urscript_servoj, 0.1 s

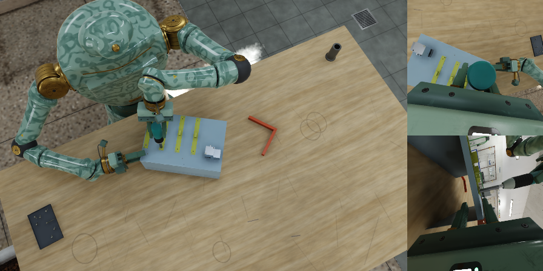R joints 36 50 -41 120 139 -38 23, 452 -59 122, 15 99 0, 1 0 100, 33. L joints 122 25 -70 120 127 -116 113, 461 23 293, 44 -23 -87, -40 -92 4, 33. Torso joints 184. Base. Camera 864 8 1384, -29 13 -95, 43 90 0
servoj([0.6349, 0.8733, -0.7178, 2.1000, 2.4330, -0.6612, 0.4043]) # right
rq_move(179) # right
servoj([2.1271, 0.4299, -1.2224, 2.1027, 2.2150, -2.0249, 1.9694]) # left
rq_move(179) # left
set_torso([0.184])
set_base([0.000, 0.000, 0.0000])

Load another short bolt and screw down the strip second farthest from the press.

servoj([0.6477, 0.8615, -0.7340, 2.0984, 2.4106, -0.6471, 0.4149]) # right
servoj([2.1152, 0.4302, -1.2147, 2.1009, 2.2128, -2.0140, 1.9640]) # left
rq_move(253) # left
set_base([0.000, 0.000, -0.0002])
